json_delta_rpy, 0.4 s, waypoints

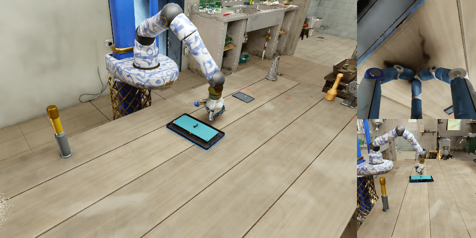R 533 83 11, -14 26 -96, -44 85 29, 11, tips 0 -14 133, 11 7 132, -11 7 133. Base. Camera 1141 -741 679, -60 56 -57, 67 75 4

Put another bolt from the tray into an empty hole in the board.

{"arm": {"position": {"x": 0.8, "y": -1.0, "z": -5.0}, "rotation": {"roll": -9.6, "pitch": -5.2, "yaw": 0.4}, "grip": 0.09, "thumb": {"thumb_x": 0.0, "thumb_y": -1.0, "thumb_z": 0.0}, "index": {"index_x": 1.1, "index_y": 0.4, "index_z": -0.1}, "middle": {"middle_x": -0.4, "middle_y": 0.2, "middle_z": 0.2}}}
